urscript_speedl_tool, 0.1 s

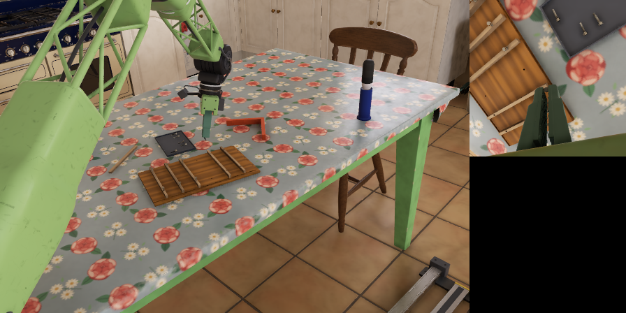R -133 578 1128, -19 97 -18, -12 16 98, 5. Base. Camera 633, -4 50 87, 100 7 0

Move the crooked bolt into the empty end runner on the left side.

speedl(in_tool([-0.124, -0.044, -0.024, -0.06, 0.56, -0.35]), a=5)
rq_move(255)
set_base([0.000, 0.000, 0.00])
